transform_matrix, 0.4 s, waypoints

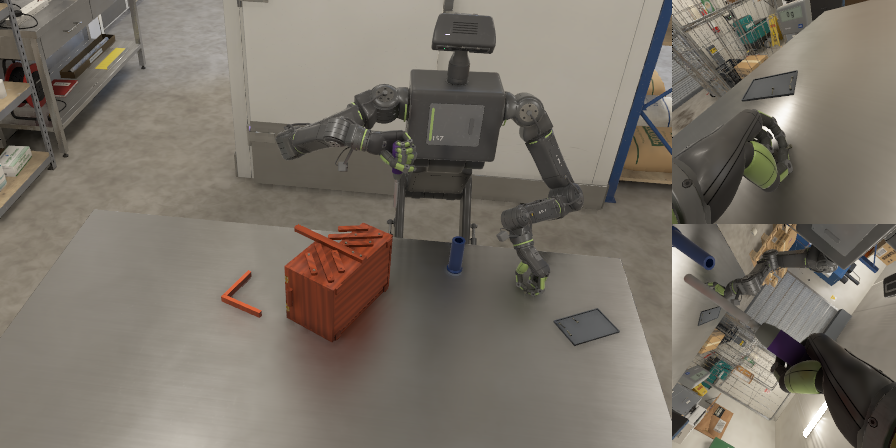R 470 -141 1170, 74 66 -13, -67 74 -8, 0, tips 35 63 103, 20 37 69, 6 36 68, -9 33 64, -22 37 55. L 472 221 755, 26 -14 -95, -61 -79 -5, 0, tips 18 -41 105, 21 -54 106, 7 -44 64, -10 -41 57, -21 -40 52. Base. Camera 1960 -254 2090, -80 -5 -60, -7 100 1
right matrix: -0.039 -0.671 0.740 0.470 -0.149 0.736 0.660 -0.141 -0.988 -0.085 -0.128 1.170; gripper: 0.000; thumb: 0.035 0.063 0.103; index: 0.020 0.037 0.069; middle: 0.006 0.036 0.068; ring: -0.009 0.033 0.064; little: -0.022 0.037 0.055
left matrix: 0.746 -0.612 0.261 0.472 -0.597 -0.789 -0.144 0.221 0.294 -0.048 -0.954 0.755; gripper: 0.000; thumb: 0.018 -0.041 0.105; index: 0.021 -0.054 0.106; middle: 0.007 -0.044 0.064; ring: -0.010 -0.041 0.057; little: -0.021 -0.040 0.052
base: 0.000 0.000 0.000

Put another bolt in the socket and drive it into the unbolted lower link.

right matrix: -0.042 -0.672 0.740 0.470 -0.153 0.736 0.660 -0.141 -0.987 -0.086 -0.133 1.171; thumb: 0.034 0.066 0.101; index: 0.021 0.045 0.058; middle: 0.005 0.044 0.059; ring: -0.009 0.044 0.052
left matrix: 0.746 -0.612 0.261 0.472 -0.597 -0.789 -0.144 0.222 0.294 -0.049 -0.954 0.754; thumb: 0.019 -0.051 0.098; index: 0.021 -0.044 0.100; middle: 0.007 -0.045 0.063; ring: -0.011 -0.043 0.056; little: -0.021 -0.042 0.051
